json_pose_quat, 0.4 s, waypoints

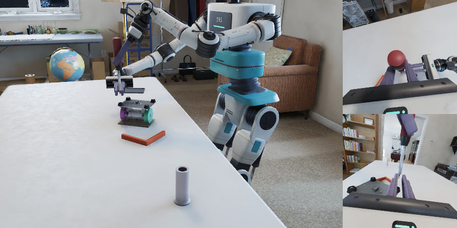R 643 -7 151, 26 96 -8, 96 -26 0, 14. L 651 0 294, 55 -15 -82, -26 -97 0, 30. Base. Camera 981 1400 572, -36 -87 -34, -92 39 0
{"right": {"position": [0.643, -0.007, 0.151], "rotation": [0.412, -0.584, -0.446, -0.539], "gripper": 0.014}, "left": {"position": [0.651, 0.000, 0.294], "rotation": [0.040, 0.946, -0.125, 0.295], "gripper": 0.030}, "base": [0.000, 0.000, 0.000]}

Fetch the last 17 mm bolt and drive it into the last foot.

{"right": {"position": [0.635, -0.031, 0.154], "rotation": [0.412, -0.583, -0.445, -0.541], "gripper": 0.054}, "left": {"rotation": [0.039, 0.946, -0.125, 0.298], "gripper": 0.000}}
